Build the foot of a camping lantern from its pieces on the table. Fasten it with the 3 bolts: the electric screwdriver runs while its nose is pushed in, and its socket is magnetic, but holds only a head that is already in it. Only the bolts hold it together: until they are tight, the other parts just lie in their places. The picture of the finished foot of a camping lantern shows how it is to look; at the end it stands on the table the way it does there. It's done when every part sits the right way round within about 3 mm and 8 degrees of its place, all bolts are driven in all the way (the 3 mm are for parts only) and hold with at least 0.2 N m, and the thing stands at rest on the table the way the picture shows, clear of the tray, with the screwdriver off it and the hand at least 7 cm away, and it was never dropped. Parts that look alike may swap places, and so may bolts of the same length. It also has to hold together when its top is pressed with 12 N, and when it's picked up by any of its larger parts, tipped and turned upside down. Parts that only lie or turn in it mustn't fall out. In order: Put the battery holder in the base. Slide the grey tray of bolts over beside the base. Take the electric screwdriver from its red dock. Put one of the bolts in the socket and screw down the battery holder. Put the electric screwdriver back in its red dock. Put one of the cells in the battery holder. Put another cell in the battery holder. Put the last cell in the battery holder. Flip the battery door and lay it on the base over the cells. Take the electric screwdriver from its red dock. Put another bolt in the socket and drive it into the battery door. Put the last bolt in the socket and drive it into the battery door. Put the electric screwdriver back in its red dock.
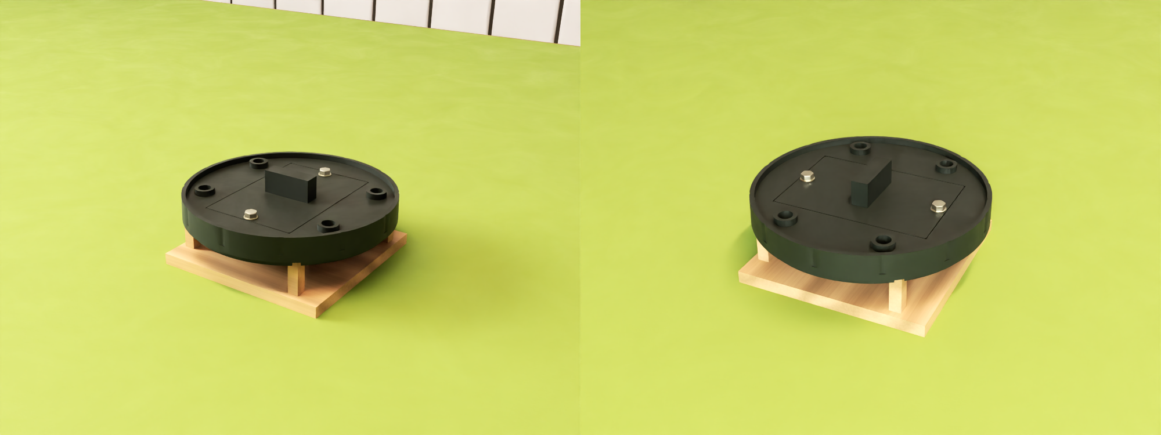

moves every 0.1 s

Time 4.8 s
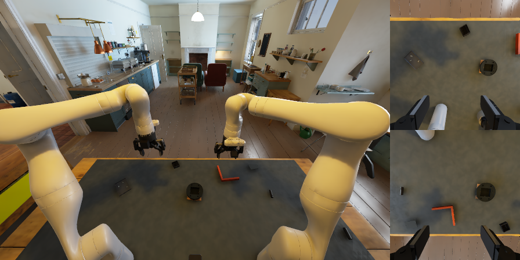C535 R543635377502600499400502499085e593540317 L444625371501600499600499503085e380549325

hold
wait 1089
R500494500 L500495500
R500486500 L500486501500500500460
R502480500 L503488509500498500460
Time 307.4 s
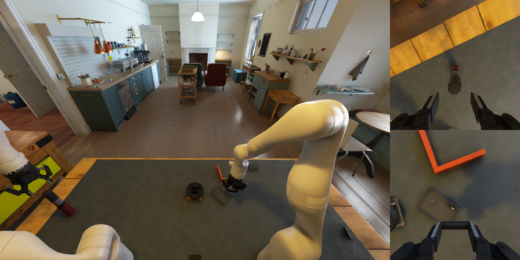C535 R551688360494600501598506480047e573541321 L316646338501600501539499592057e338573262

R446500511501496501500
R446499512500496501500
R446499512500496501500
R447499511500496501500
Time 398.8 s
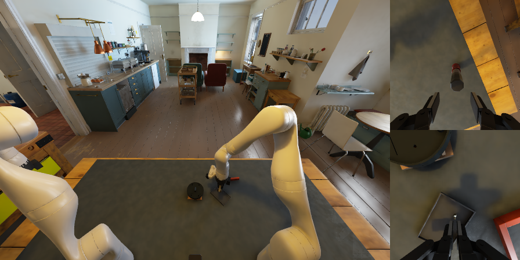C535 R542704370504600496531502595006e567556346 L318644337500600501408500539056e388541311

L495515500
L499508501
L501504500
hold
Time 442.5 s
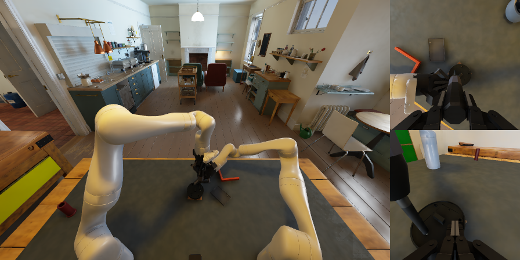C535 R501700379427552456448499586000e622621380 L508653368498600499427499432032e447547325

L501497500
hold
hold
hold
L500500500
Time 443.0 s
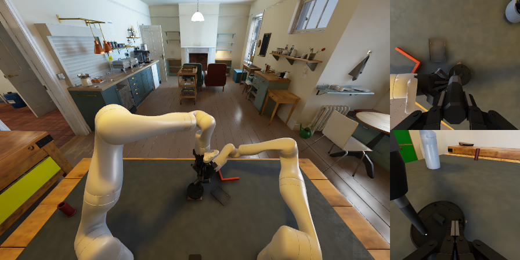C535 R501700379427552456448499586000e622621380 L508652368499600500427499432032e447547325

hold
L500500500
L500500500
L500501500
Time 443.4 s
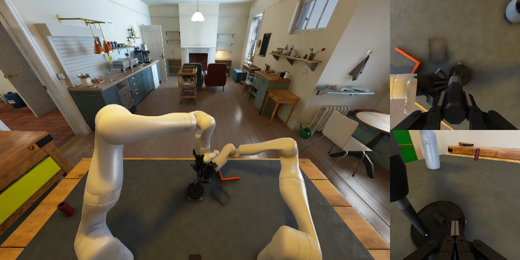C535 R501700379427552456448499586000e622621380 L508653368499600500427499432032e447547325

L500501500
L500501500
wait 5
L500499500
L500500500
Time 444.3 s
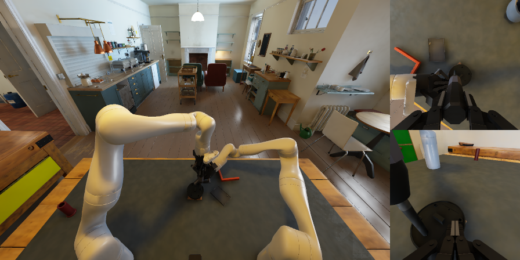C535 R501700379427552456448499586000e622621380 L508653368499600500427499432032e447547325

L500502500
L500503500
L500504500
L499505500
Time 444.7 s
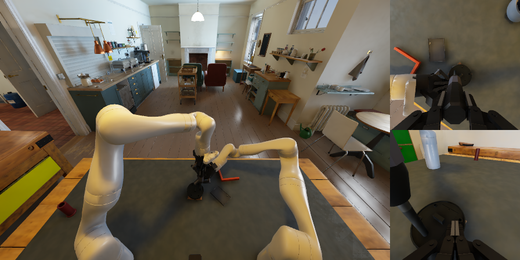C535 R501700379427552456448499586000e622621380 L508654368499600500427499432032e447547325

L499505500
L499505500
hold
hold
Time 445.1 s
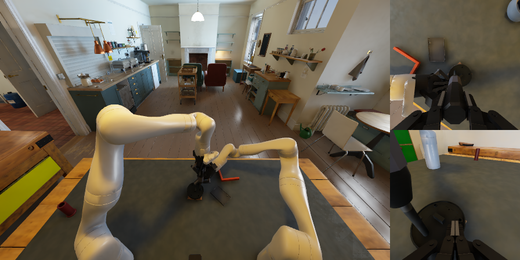C535 R501700379427552456448499586000e622621380 L508654368499600500427499432032e447547325

hold
hold
hold
hold
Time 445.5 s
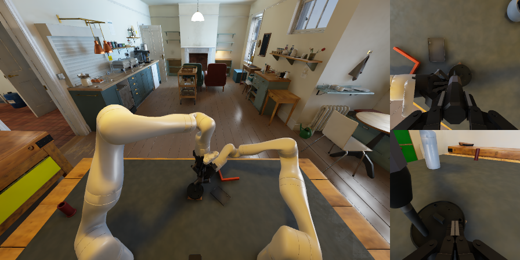C535 R501700379427552456448499586000e622621380 L508654368499600500427499432032e447547325

L500505500
hold
hold
hold
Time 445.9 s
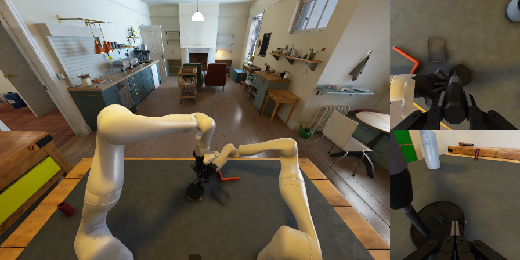C535 R501700379427552456448499586000e622621380 L508655368498600499427498432032e447547325

hold
L499505500
hold
hold
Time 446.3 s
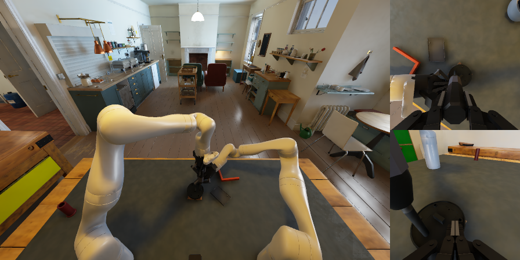C535 R501700379427552456448499586000e622621380 L508655368498600499427498432032e447547325

hold
hold
hold
L500505500
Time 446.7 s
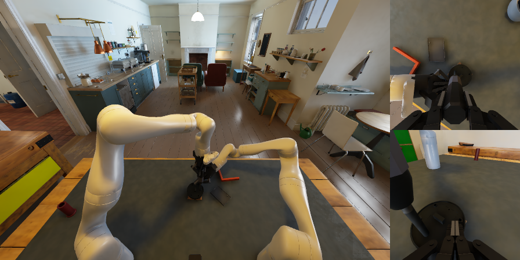C535 R501700379427552456448499586000e622621380 L508655368499600499427498432032e447547325

hold
hold
L499505500
hold
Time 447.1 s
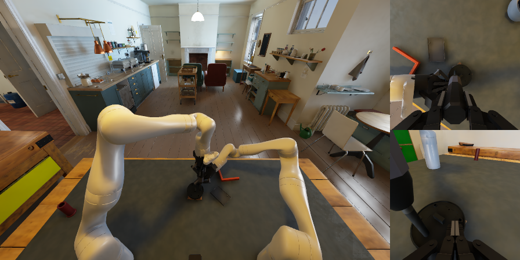C535 R501700379427552456448499586000e622621380 L508655368498600499427498432032e448547326

L499505500
hold
hold
hold
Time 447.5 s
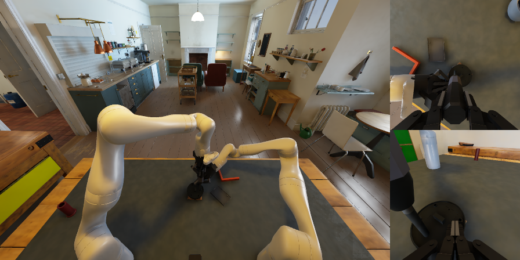C535 R501700379427552456448499586000e622621380 L508655368498600499427498432032e448547326

hold
hold
hold
hold
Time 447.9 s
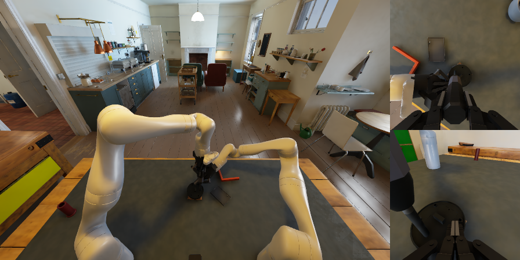C535 R501700379427552456448499586000e622621380 L508655368499600499427498432032e448547326

hold
hold
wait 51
L499502500
L499498499
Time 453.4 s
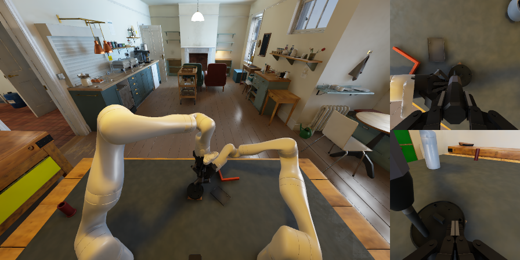C535 R501700379427552456448499586000e622621380 L508655368499600499427498432032e447547326

L499493499
L500489500
L500480500
L500477500
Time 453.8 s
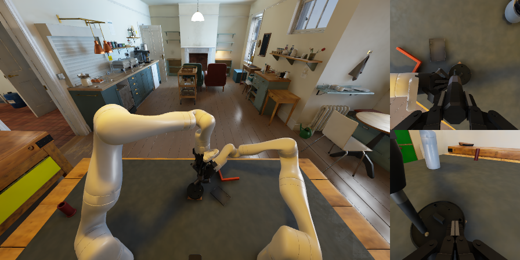C535 R501700379427552456448499586000e622621380 L508650368499600500427499432032e446546324

R501502499 L500481500
R501496499500500499514 L501486500
R504488501 L500492500
R508480505500500499508
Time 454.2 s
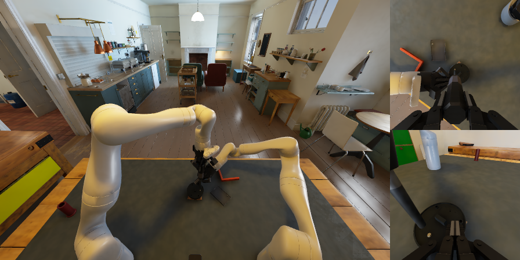C535 R501698379427552456448500586000e622619379 L508645368499600499427499432032e446546323

R511473507
R510466506
R513466502505497499500
R518472498512494497500
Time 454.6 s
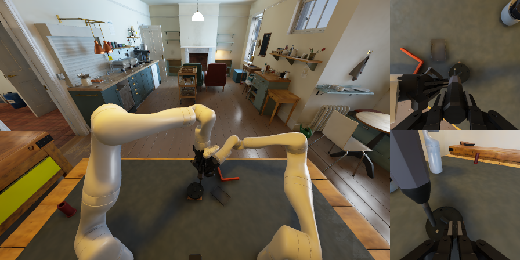C535 R506685381428555457447498585006e625608375 L508645368499600500427499432032e446546323

R523486492518491494500
R528501491522488492500
R530510490524486491500
R530511490523485490500
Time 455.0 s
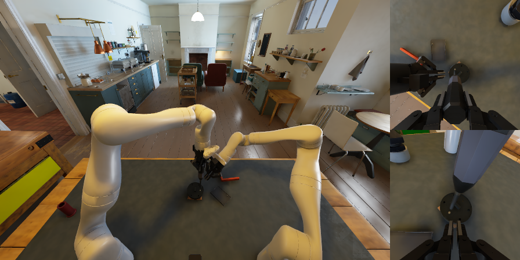C535 R519684377443576467431478569006e626591366 L508645368499600499427499432032e446546323

R531511490522484488500
R531511490521483487500
R530511489520482487500
R531511489519481487500
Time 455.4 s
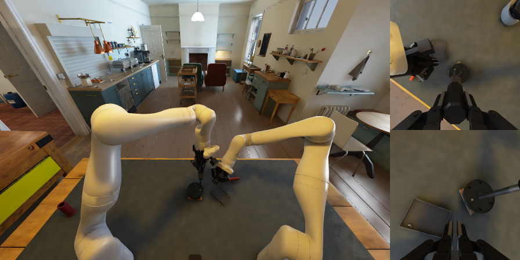C535 R532689373465592481412475541006e622575357 L508645368499600499427499432032e446546323

R531511489518480486500
R531510489517480485500
R531512490515480484500
R530514490513481483500
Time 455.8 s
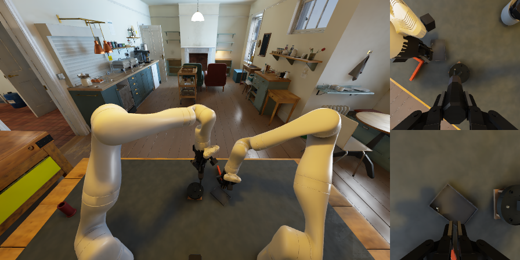C535 R546694369489599497401489509006e611562349 L508645368499600499427499432032e446546323

R524518492510484486500
R516522494507489490500
R509521496504494494500
R503516498
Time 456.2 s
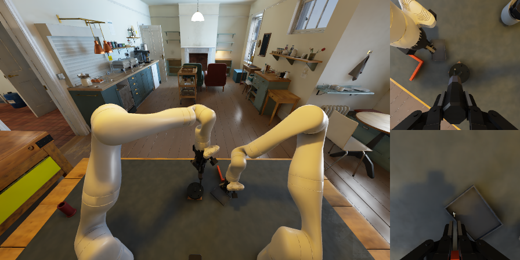C535 R552702367501600505400502494006e599559350 L508645368499600500427499432032e446546323

R501509499
R500504499
hold
hold
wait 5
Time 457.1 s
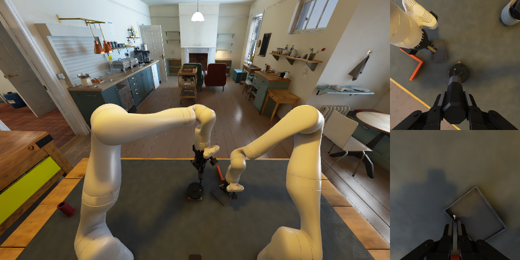C535 R552704367502600505400502494006e597560351 L508645368499600500427499432032e446546323

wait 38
R499500499499498500538
R498499497498492502500
R497498495497488504500
R497498494496485506500
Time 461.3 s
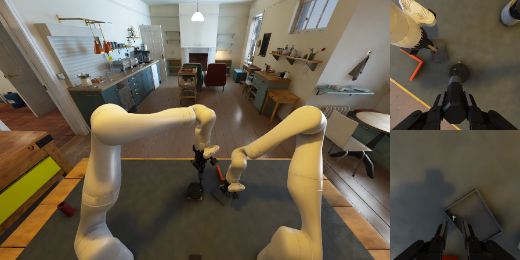C535 R551704366498600503401499484038e601561352 L508645368499600500427499432032e446546323

R496498494496484506500
R496498494496484506500
R496500495497485506500
R498505496497490505500
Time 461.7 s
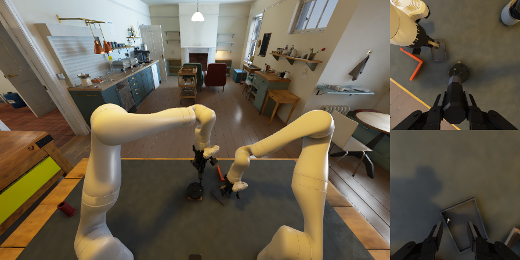C535 R549703363490599496408489462044e614567354 L508645368499600500427499432032e446546323

R498508498498495503500
R498508499
R498506499
R497503498
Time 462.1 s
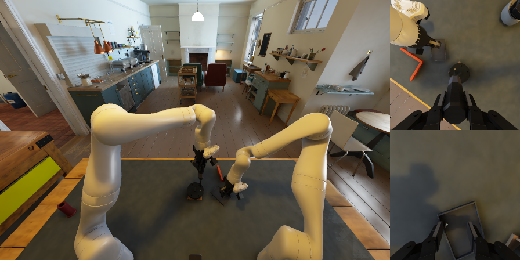C535 R548706363487599494410486458044e616571357 L508645368499600500427499432032e446546323

R495501497
R494500497
R494500497
R494500497
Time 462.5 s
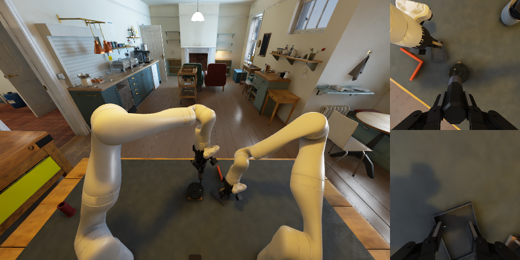C535 R546706362488599494410486458044e613571357 L508645368499600500427499432032e446546323

R494500497
R494500498
R494499498
R496496499
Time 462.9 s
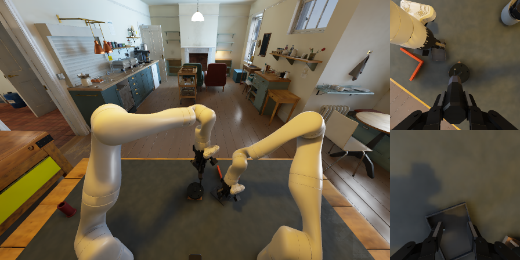C535 R543706360487599494410486458044e610570358 L508645368499600500427499432032e446546323

R498493499
R499490500
R500491500
hold
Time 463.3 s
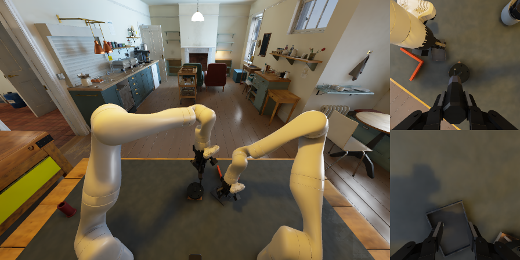C535 R543703360487599494410486458044e611568356 L508645368499600500427499432032e446546323

hold
hold
hold
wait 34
R501499501500501499464
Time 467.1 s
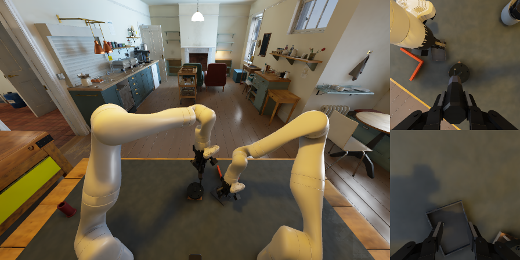C535 R543702360488599494410486458044e611568356 L508645368499600500427499432032e446546323

R502495502500508498500
R502492502499516497500
R503495502498523496500
R504498504499527495500
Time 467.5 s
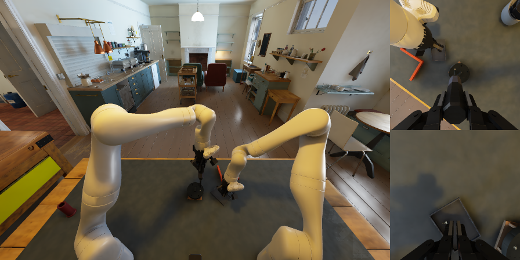C535 R544700361491599495403490478005e607564353 L508645368499600500427499432032e446546323

R505500504499528495500
R505501503499528496500
R505501504500529496500
R504501503500528496500
